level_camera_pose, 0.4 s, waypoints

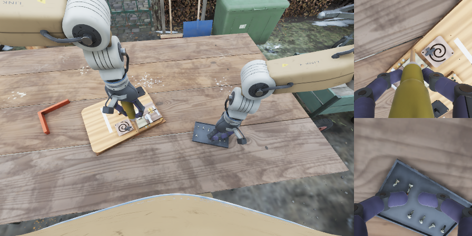R 171 558 262, -7 100 -2, -95 -7 -30, 12, tips 0 -15 130, 0 14 131. L -161 432 296, -2 100 0, -98 -2 18, 22, tips 0 18 145, 0 -20 146. Base. Head 0 57. Camera 575, 0 84 54, 100 0 0
R543639316493600498405493470012t500500500i500500500 L460608324498600500402498518022t500500500i500500500 B500500500 E500500

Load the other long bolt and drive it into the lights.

R543640316494600498405493470012i500501500 L459611324498600500402498518007t500469484i500543474
